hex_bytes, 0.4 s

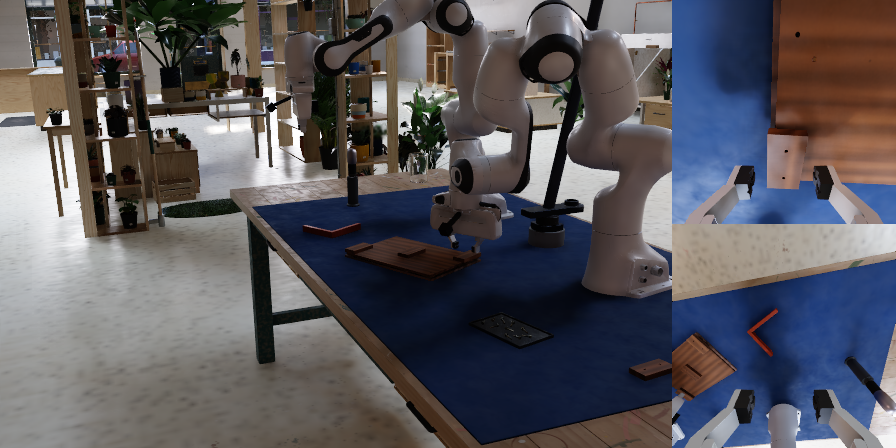R -116 280 2209, 0 100 0, -15 0 99, 50. L 324 557 1798, 0 100 0, -74 0 67, 50. Camera 610, -1 26 97, 100 3 0

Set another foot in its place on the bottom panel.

8008008008008008005F8B6F78B7707FA8093CC52A
